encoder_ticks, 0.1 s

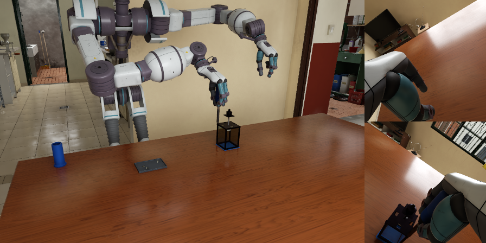R joints 81 0 -82 102 16 -98 82, 599 300 205, 15 5 -99, 98 10 15, 17, tips 21 37 153, 33 76 154, 9 74 154. L joints 90 111 -81 118 76 -44 27, 476 648 294, 0 0 -100, -98 -18 0, 19, tips 21 -31 153, 23 -85 155, 8 -54 93. Torso joints 502. Base. Camera 1620 -302 522, -87 36 -33, 39 92 0
2970,2050,1120,3208,2234,932,2983,17,21,37,153,33,76,154,9,74,154,3074,3309,1131,3395,2908,1547,2352,19,21,-31,153,23,-85,155,8,-54,93,502,0,0,2048

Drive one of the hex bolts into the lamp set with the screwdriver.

2969,2048,1119,3206,2232,933,2984,2,25,59,146,31,60,148,9,68,152,3074,3309,1131,3395,2908,1547,2352,18,22,-30,153,23,-85,155,8,-55,92,502,0,0,2048
